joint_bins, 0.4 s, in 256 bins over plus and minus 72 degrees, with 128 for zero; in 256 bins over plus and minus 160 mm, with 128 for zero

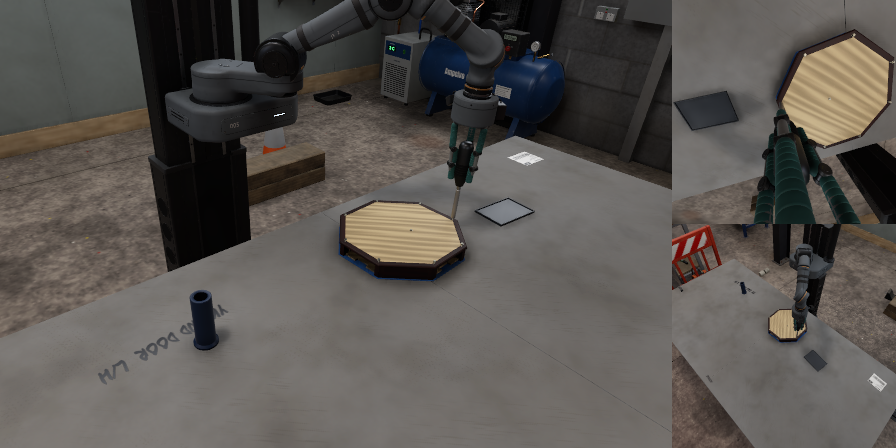R joints -37 -2 52 72 -17 67 -5, 536 389 175, -2 1 -100, 43 -90 -2, 35. Torso joints 801. Base. Camera 1184 -618 715, -63 58 -52, 66 75 4

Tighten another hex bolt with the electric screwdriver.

128 128 128 128 128 127 128 52 128 128 128 128
